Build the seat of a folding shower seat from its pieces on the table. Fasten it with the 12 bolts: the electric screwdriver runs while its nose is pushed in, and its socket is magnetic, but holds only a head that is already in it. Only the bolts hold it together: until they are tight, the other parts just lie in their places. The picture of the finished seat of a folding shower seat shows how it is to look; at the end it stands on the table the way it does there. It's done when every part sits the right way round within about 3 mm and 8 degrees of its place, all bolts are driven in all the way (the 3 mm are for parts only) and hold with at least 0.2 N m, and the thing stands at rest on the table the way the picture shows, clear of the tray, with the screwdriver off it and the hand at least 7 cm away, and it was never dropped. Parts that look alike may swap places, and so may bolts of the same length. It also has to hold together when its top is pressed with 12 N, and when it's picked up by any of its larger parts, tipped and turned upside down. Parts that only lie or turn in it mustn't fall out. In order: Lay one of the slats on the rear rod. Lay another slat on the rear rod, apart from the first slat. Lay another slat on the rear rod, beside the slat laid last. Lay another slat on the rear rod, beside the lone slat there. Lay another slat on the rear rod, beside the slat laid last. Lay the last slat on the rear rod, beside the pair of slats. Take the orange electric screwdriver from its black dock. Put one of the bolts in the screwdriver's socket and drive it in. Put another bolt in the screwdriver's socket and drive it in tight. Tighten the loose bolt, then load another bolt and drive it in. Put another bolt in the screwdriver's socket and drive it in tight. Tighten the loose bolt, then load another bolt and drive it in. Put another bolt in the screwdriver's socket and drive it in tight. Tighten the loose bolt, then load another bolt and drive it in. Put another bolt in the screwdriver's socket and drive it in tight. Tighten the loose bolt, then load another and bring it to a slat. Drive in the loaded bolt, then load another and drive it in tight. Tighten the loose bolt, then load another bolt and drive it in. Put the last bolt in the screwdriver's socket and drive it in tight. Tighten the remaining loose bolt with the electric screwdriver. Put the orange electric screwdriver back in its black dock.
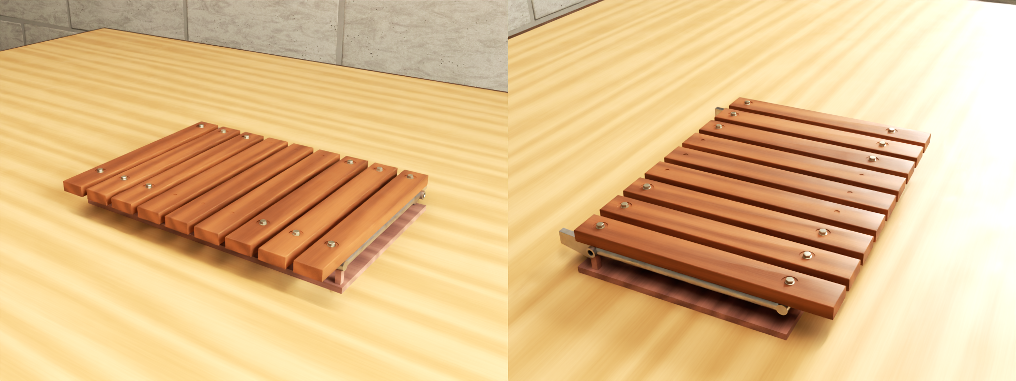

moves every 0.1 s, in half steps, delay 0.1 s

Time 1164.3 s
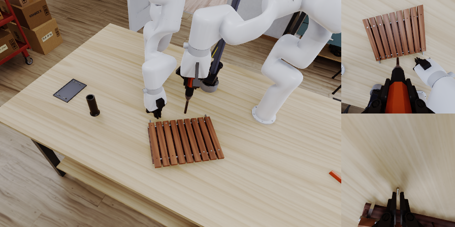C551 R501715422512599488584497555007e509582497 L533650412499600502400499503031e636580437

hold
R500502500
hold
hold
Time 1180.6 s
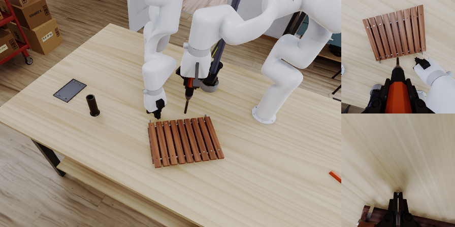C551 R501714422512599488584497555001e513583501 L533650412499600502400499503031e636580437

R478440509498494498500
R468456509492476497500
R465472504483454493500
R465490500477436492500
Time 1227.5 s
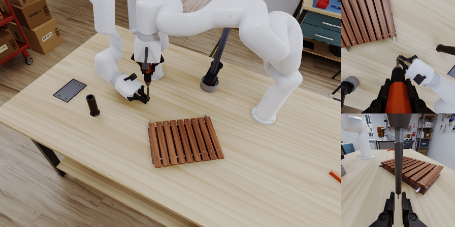C551 R486703436583523450448501415013e462588491 L489655434500600502400499503031e595596423

R495498503
R482494513
R464490522502502498500 L500494500
R451492526515504496500 L500486500
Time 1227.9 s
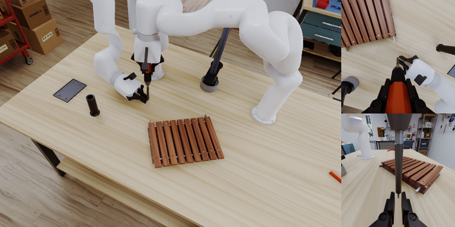C551 R484702438583523449448501415013e462587493 L489654434499600502400499503031e596596423

R445494527532510493503 L503478494
R439498526555518489500 L508480479
R433500525572524483500 L517490458500498500500
R431500523578526482500 L525498431500496498500
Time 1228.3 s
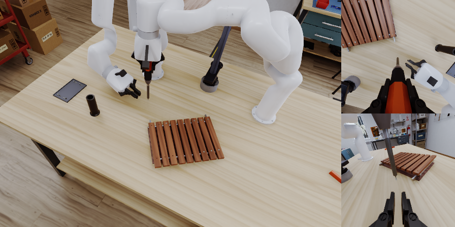C551 R472701444580533449441528425016e467585496 L490651431499600502400499503031e598595423

R429502525580530485494 L532498414500496500500
R431502525577534486500 L538498405500494500500
R431502527577538486500 L544500404
R430500529575542486505 L546500404500496500500
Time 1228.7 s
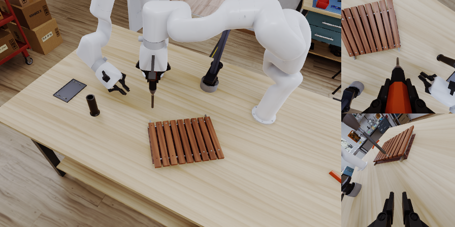C551 R459701448574549455434564461015e471583498 L496651416499600502400499500031e603591420

R432498529571544489500 L544500406500494500500
R428496529572548492500 L542498404
R432500529568550493500 L539498401500496500500
R428502529566554495500 L541498401500496500500
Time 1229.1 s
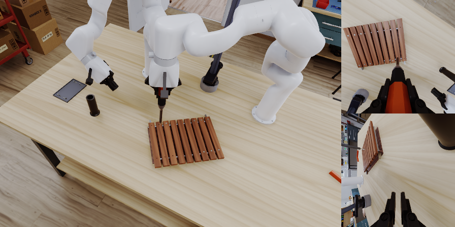C551 R442700455564568464438573529010e475582499 L507652393499600502400499497031e612588417

R428502529563558496500 L541500401500494500500
R428500529563560500500 L540502405500494498500
R428500531561562502503 L536504415500496498500
R428498529558564505500 L527506434498496500500
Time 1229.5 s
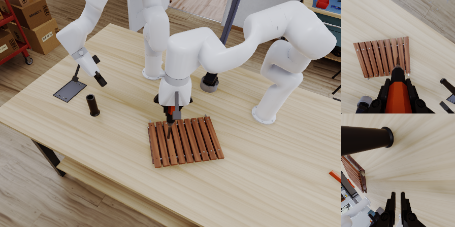C551 R427700461552581474463549579010e475582499 L515652373499600502400499493031e615588413

R430500529554566507500 L518514454
R429500527551568508500 L507524481
R426500528549572510496 L504528490
R429500527546572514500 L502518498
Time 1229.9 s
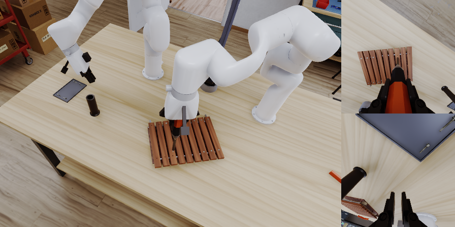C551 R414700466539591484501517598013e473582499 L519655365499600502400499492031e615588412

R435502524542564513500 L500502500
R450516518533550511500
R466528511521534508500
R487542506510516504500
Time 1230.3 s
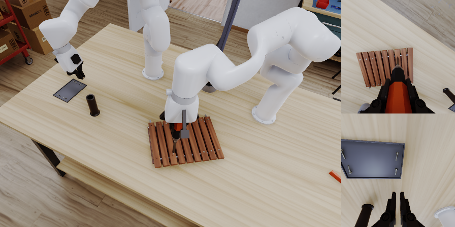C551 R399702471525597497548490587007e468584496 L519658365499600501400499492031e615588412

R496540501
R502524502
hold
R500500498
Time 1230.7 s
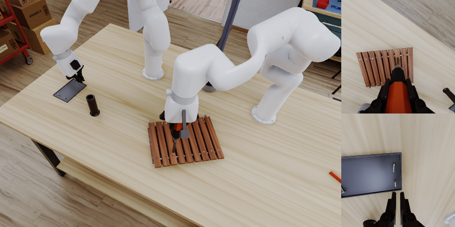C551 R398708471524597499551488585007e465586495 L519658365499600501400499492031e615588412

R502502500
hold
hold
hold
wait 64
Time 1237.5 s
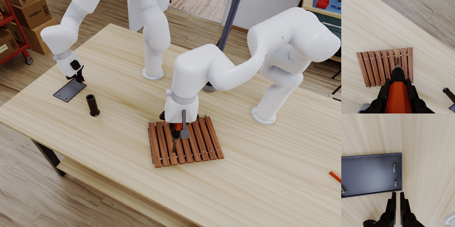C551 R398709471524597499551488585007e465586495 L519658365499600501400499492031e615588412

hold
hold
hold
hold
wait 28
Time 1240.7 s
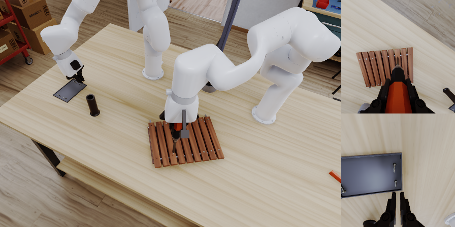C551 R398709471524597499551488585007e465586495 L519658365499600501400499492031e615588412

hold
hold
hold
hold
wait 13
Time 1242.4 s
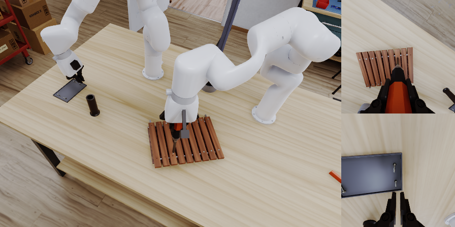C551 R398709471524597499551488585007e465586495 L519658365499600501400499492031e615588412

hold
hold
hold
hold
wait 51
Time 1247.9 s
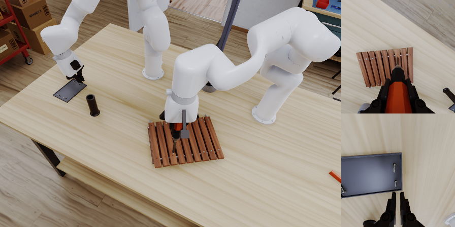C551 R398709471524597499551488585007e465586495 L519658365499600501400499492031e615588412

hold
hold
hold
hold
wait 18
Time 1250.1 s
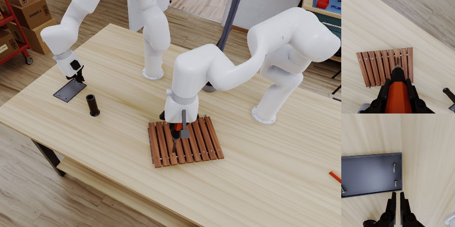C551 R398709471524597499551488585007e465586495 L519658365499600501400499492031e615588412

hold
hold
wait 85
L500502500
L500504500
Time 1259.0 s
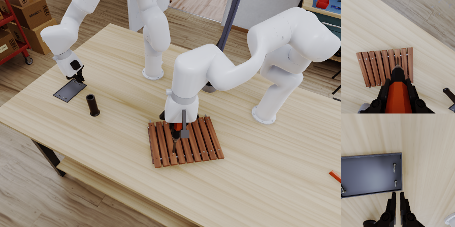C551 R398709471524597499551488585007e465586495 L519658365499600501400499492031e615588412

L500506500
L500504498
L500506498
L500506498
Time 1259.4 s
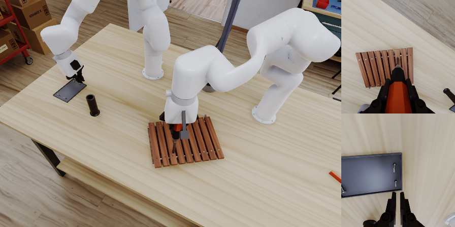C551 R398709471524597499551488585007e465586495 L519659365499600501400499492031e615588412

L500506500
L500506500
L500506500
L500506500
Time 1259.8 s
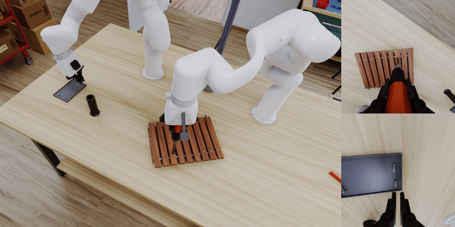C551 R398709471524597499551488585007e465586495 L519661365499600501400499492031e615588411

L500504500
L500504500
hold
hold
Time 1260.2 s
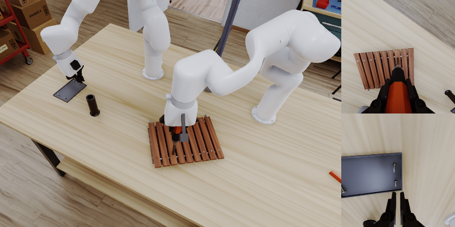C551 R398709471524597499551488585007e465586495 L519662365499600501400499492031e615588411

hold
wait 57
L500500500
L500502500
L500504500
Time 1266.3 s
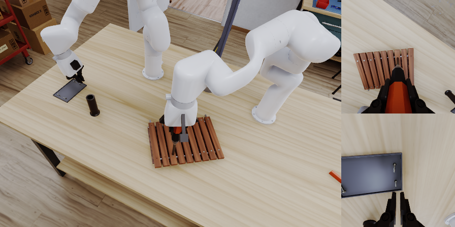C551 R398709471524597499551488585007e465586495 L519662365499600501400499492031e615588411

L500506500
L500506500
L500504500
L500502500
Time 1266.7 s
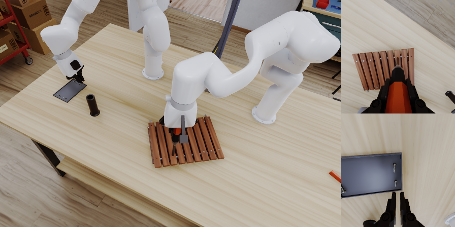C551 R398709471524597499551488585007e465586495 L519664365499600502400499492031e615588411

L500504500
hold
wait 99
L500506500
L502514502
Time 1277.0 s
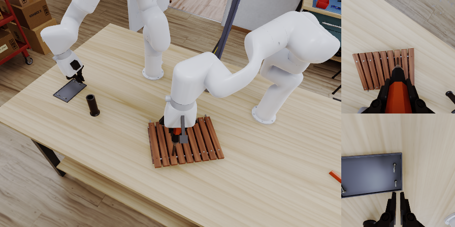C551 R398709471524597499551488585007e465586495 L519664365499600502400500492031e614588411

L504520503
L504518503
hold
L502516500
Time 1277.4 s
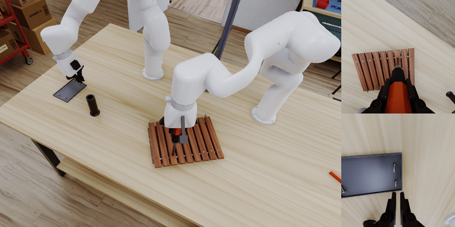C551 R398709471524597499551488585007e465586495 L519665365499600501400499492031e615588411

hold
hold
hold
hold
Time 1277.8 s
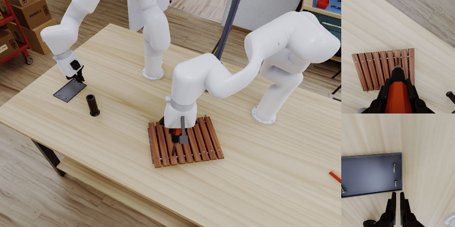C551 R398709471524597499551488585007e465586495 L519665365499600501400499492031e615588411

hold
L502516500
R500504498
R499516496 L502516500
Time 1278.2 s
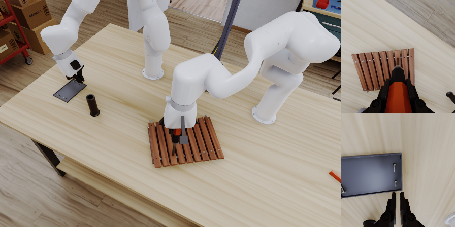C551 R398709471524597499551489585007e465586494 L519665365499600501400499492031e615588411

R499526496
R498524498
R498514500
R498510500
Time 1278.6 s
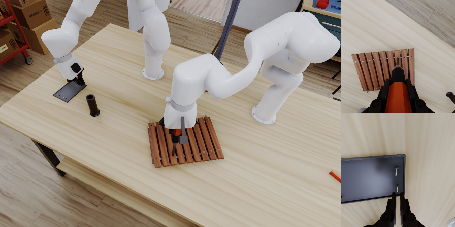C551 R398713470524597499551488585007e462587493 L519665365499600501400499492031e615588411

R500510500 L504516501
R500510498
R502508498
R501506496 L504516503
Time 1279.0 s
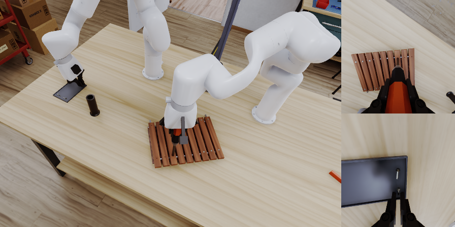C551 R398715470524597499551488585007e461588492 L519666365499600501400499492031e615588411

R497502495
R495500493 L502516502
L502516500
R498500498497498506500 L502518500
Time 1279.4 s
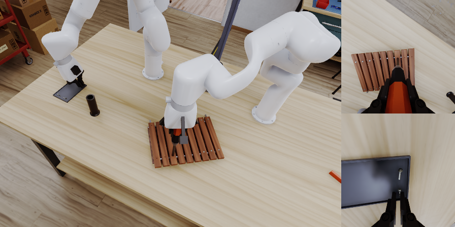C551 R397715469524597499551488585007e461588492 L519666365499600501400499492031e615588411

R500502500494498509500
R502504500492500511500
R504506501494500509500
R502502502497500508500
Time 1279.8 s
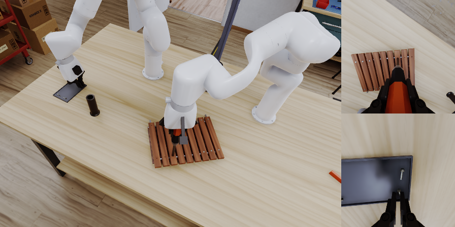C551 R397716469517598495551496586007e463587493 L519666365499600501400499492031e615588411

hold
hold
hold
R500500500500500500492
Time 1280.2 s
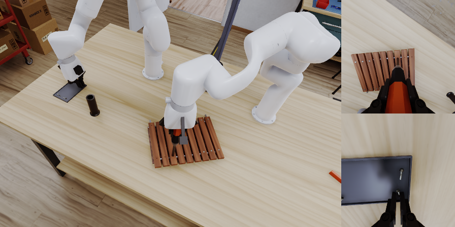C551 R398716469516599494551497586007e464586494 L519666365499600501400499492031e615588411

L502516500
hold
hold
hold
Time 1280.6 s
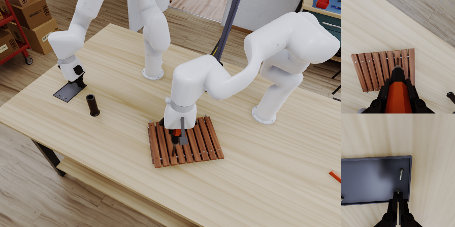C551 R398716469516599494551497586002e464586494 L519666365499600501400499492031e614589411

hold
hold
hold
hold
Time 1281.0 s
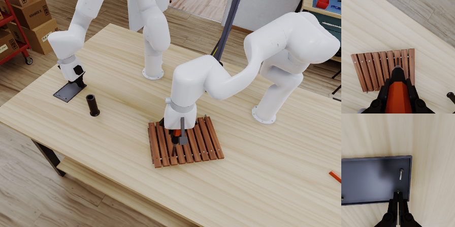C551 R398716469516599494551497586002e464586494 L519666365499600501400499492031e614589411

hold
hold
hold
hold
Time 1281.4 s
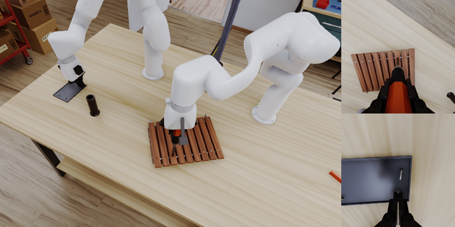C551 R398716469516599494551497586001e464586494 L519667365499600501400499491031e614588411

hold
hold
hold
hold
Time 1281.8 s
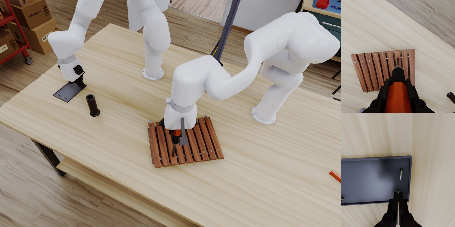C551 R398716469516599494551497586001e464586494 L519667365499600501400499492031e614588411

hold
hold
hold
hold
